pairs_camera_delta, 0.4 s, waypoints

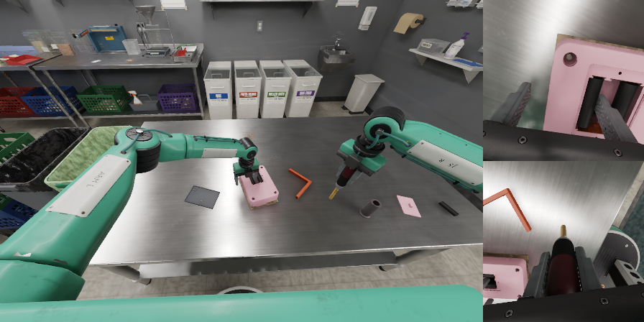R 353 55 560, -1 70 71, 53 61 -59, 30. L 21 96 812, 0 70 71, 95 -22 21, 80. Base. Camera 707, 0 -70 -72

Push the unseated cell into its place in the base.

R: position x=+0 y=-1 z=-1 grip=-20 | L: position x=+3 y=+0 z=+1 rotation rx=+0.0 ry=-0.1 rz=+0.1 grip=-1 | base forward=+0 left=+0 turn_left=+0.0
